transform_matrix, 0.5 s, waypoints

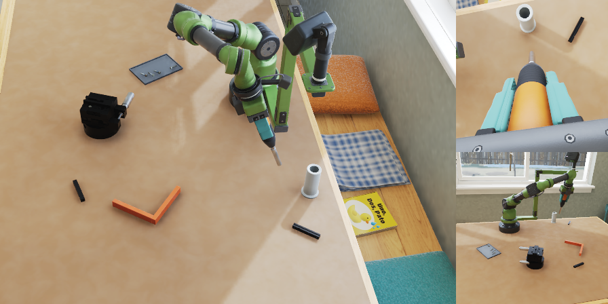R 65 412 255, -36 1 -93, -1 100 1, 36. Camera 364 1585 1354, -13 -70 -70, -99 14 4
matrix: -0.934 -0.010 -0.357 0.065 -0.013 1.000 0.007 0.412 0.357 0.011 -0.934 0.255; gripper: 0.036

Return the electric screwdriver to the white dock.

matrix: -0.931 -0.006 -0.366 0.005 -0.009 1.000 0.007 0.409 0.365 0.010 -0.931 0.236; gripper: 0.000
